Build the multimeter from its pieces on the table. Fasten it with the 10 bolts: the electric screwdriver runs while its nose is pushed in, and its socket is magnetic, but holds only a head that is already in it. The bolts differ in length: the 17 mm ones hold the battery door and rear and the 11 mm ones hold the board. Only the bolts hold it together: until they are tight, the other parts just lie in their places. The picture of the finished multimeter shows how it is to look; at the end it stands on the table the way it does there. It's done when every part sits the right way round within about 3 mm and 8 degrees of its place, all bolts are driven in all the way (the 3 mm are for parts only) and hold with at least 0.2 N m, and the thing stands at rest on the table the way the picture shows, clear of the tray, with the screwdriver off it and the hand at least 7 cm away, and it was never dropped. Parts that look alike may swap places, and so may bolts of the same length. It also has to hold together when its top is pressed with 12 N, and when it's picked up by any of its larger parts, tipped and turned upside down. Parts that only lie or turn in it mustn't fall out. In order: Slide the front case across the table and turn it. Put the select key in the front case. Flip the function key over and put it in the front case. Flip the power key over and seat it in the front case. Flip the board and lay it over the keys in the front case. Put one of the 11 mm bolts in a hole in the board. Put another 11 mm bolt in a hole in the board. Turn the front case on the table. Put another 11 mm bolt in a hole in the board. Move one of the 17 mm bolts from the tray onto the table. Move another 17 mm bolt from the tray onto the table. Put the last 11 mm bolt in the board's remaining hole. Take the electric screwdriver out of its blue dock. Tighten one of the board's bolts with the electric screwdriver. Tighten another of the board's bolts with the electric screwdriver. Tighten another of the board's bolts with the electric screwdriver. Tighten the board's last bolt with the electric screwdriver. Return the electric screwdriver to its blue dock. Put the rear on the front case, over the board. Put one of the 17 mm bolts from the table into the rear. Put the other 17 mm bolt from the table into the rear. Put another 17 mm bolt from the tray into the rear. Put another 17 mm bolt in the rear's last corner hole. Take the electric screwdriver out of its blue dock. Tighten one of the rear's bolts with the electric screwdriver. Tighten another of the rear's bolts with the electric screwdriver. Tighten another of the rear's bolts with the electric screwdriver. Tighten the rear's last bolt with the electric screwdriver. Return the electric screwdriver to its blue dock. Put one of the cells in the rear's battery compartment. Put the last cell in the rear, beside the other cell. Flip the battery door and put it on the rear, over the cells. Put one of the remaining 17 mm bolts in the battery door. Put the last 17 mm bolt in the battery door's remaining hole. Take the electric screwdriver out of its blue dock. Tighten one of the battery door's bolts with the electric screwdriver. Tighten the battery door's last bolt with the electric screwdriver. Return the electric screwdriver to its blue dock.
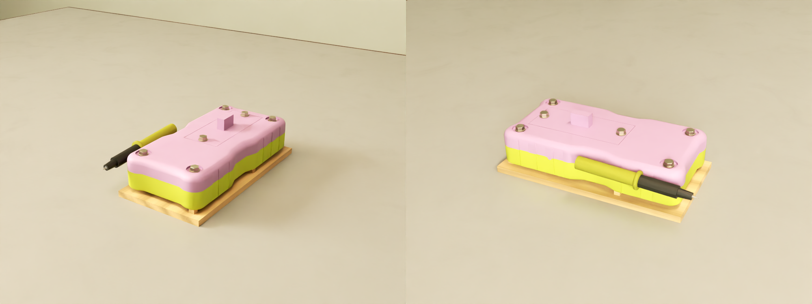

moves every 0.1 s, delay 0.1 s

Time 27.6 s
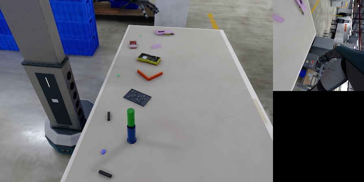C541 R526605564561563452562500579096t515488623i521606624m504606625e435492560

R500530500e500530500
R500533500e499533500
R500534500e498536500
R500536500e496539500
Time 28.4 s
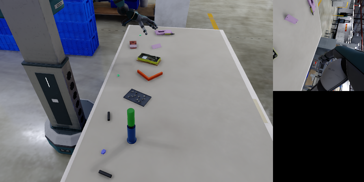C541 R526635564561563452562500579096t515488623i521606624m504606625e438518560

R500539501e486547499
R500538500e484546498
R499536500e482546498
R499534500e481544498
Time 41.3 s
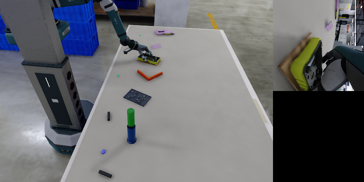C541 R526691569560566454560500580053t515499624i515590625m506544574e441574563

Ri501484500m500500497
Ri501483500m500500497
Rm500500497
Rt501514500m500500497
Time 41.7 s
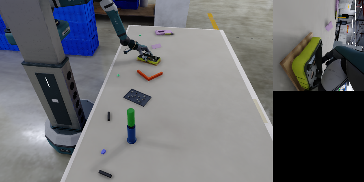C541 R526691569560565454560500580048t515504624i515590626m506544569e441574563

Rm500500497
Rm500500497
Rm500500497
hold
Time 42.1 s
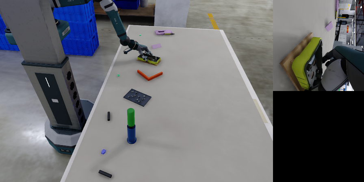C541 R526691569560565454560500580048t515504624i515590626m506544566e441574563

Rm500501498
hold
R499499499503502503500
R498498498505505506500
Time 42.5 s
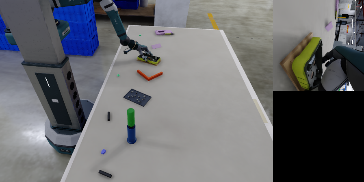C541 R526691569560566454560500580049t515504624i515590626m506545563e441574563

R498498497507506508500t502514500
R498498497507507508500
R498497498507507508500
R497497498507507508500
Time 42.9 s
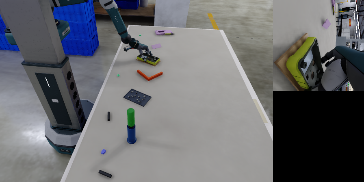C541 R525691569550575456566499575048t516504624i515590626m506545563e441571563

R497497498507507508500t500514500
R497497498507508508500
R497498498507508507500
R496499498508509506500
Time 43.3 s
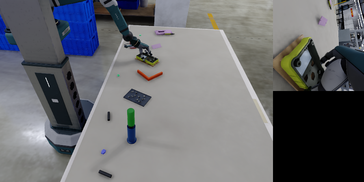C541 R523690568535585461575500567048t516504624i515589626m506545563e440568562

R496499498508509506500
R496498498507509506500
R496498497507509506500
R495498497507509505500
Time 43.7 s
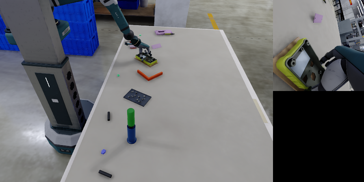C541 R521690568523591467582500557048t516504624i515589626m506545563e440566561

R495499497507510505500
R495499498507510504500
R495499498507510504500
R494499498507510504500
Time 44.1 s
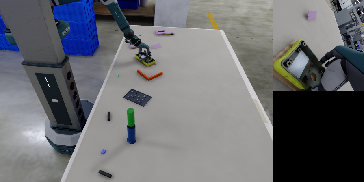C541 R519690567513596474589500545047t516504624i515588626m506545563e440565560

R494499497507510504500
R494499497507510503500
R494499497507511502500
R493499497507511502500
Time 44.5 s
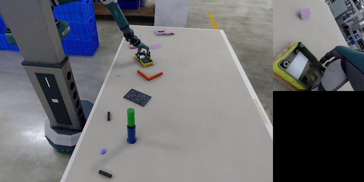C541 R516690566506598483595500531047t515504624i515588626m506545563e439563559

R493499497507511502500
R493499497507511502500
R494499498507511502500
R494499498507510502500
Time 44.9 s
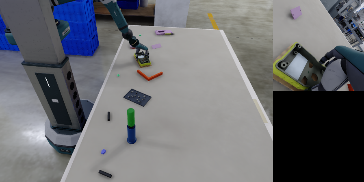C541 R513690566501600493599500516047t515504624i515588626m506545563e439562558

R493500498507510501500
R493500497507511500500
R493500497507511500500
R493500497507511500500
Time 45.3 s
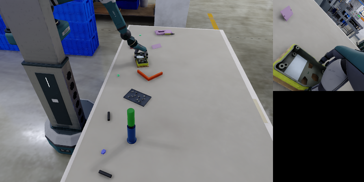C541 R510690565500600504600500501047t515504624i515588626m506545563e439560557

R492500498507511500500
R492500497508511500500
R492500497507510499500
R492500498507510499500
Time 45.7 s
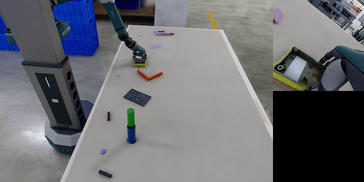C541 R507690564502599514599500486047t515504624i515588626m506545563e438559556

R493500498508510499500
R493499498508511499500
R492500498508510498500
R492500498508510497500
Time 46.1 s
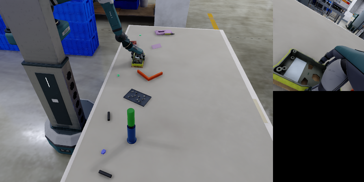C541 R504690564507597524596500471047t515504624i515588626m506545563e438559555

R492501498508510497500
R493500498508510497500
R492500499508509497500
R492500499508509496500
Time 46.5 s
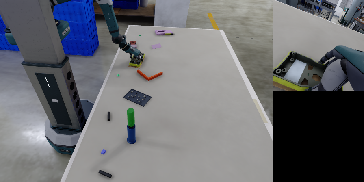C541 R502690563516593534591500458047t515504624i516588626m506545563e438559554

R492501498508509496500
R493501498508509496500
R493501498508509495500t502514500i500485499
R492501499508508494500
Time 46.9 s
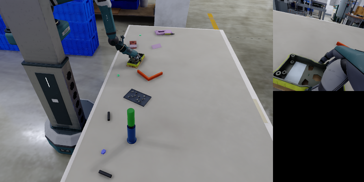C541 R499690563526587542585500447047t514504624i515588626m506545563e438560553

R492501499508508494500
R493501499509508494500t502515500
R494501498509507493500
R494501499508507493500
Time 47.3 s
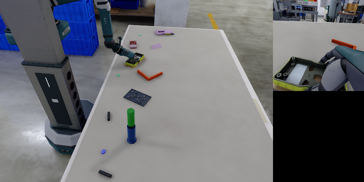C541 R497690563537580547579500439047t515504624i515588625m506545563e439563553

R494501499508506493500
R494502499508506494500
R496501499
hold
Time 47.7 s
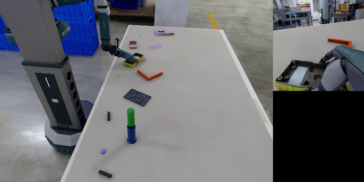C541 R495690563548570552574500432047t514504624i514588625m506545563e441567553

R498501500501501500500
hold
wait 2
R499502500t502509500i501491500
Rt500501500i500498500
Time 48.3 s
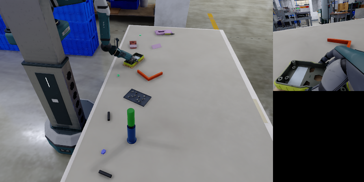C541 R495690563550569553573500432047t514504624i514588625m506545563e441568553

Rt500498500i500502500
Rt501496500i500504500
R499497500t501499500i500501500
R499488500500500500500t500498500i500502500
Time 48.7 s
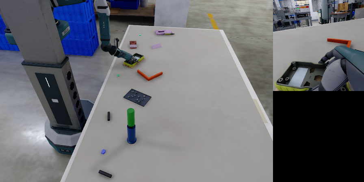C541 R495690563550569553573500431052t514501624i514592625m506545563e441568553

R496480497t500491500i500509500m500499503
R489478488498501500500t501487499i501512499m500499506
R483483482497502500500i501510498m500500506
R482491482497502500500m500500506
